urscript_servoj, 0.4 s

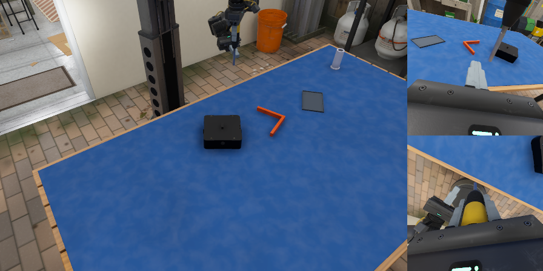R joints 101 5 -109 110 -69 4 -9, 429 -37 273, 1 1 -100, 39 -92 0, 36. L joints 24 24 -108 109 71 -26 -165, 400 26 145, 85 -47 -22, -48 -88 0, 0. Torso joints 849. Base. Camera 1133 -1061 873, -47 54 -70, 76 65 -2
servoj([1.7578, 0.0787, -1.8986, 1.9217, -1.2087, 0.0626, -0.1500]) # right
rq_move(172) # right
servoj([0.4213, 0.4185, -1.8780, 1.9076, 1.2416, -0.4507, -2.8737]) # left
rq_move(255) # left
set_torso([0.849])
set_base([0.000, 0.000, 0.0000])

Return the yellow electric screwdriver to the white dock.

servoj([1.7573, 0.0732, -1.8937, 1.9110, -1.2144, 0.0722, -0.1569]) # right
rq_move(255) # right
servoj([0.4191, 0.4234, -1.8713, 1.9100, 1.2314, -0.4550, -2.8751]) # left
rq_move(254) # left
set_base([0.026, 0.001, 0.0753])
